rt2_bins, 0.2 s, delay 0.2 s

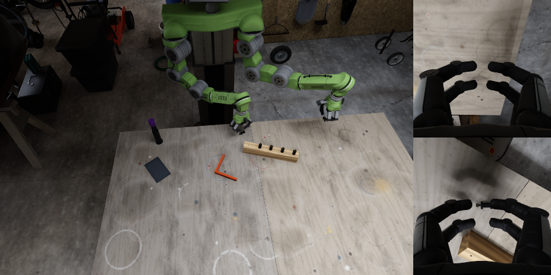R 331 134 51, 0 0 -100, -44 90 0, 26, tips 18 -22 130, 18 20 130, -18 20 129, -18 -20 129. L 402 592 188, -1 0 -100, -100 -1 1, 16, tips 18 16 131, 18 -16 131, -18 -16 131, -18 16 131. Base. Camera 1277 -39 1286, -59 -3 -81, 5 100 -7

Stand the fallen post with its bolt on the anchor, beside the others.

0 129 128 129 128 129 178 200 128 128 128 128 128 128 128 128 128 128 128 128 128 128 128 128 128 128 223 128 128 128 128 128 128 128 128 128 128 128 128 128 128 128
